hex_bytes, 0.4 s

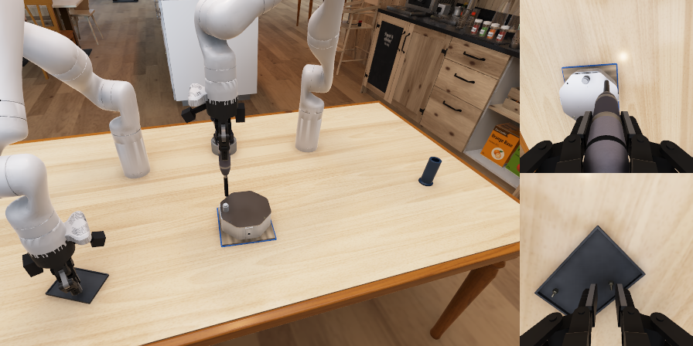R -414 636 405, 0 100 0, 56 0 -83, 20. L -83 438 674, 0 100 0, -12 0 99, 32. Camera 1438, 1 61 79, 100 -2 0

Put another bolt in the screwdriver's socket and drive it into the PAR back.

800800800800800800C407FE81183F800800800BCB
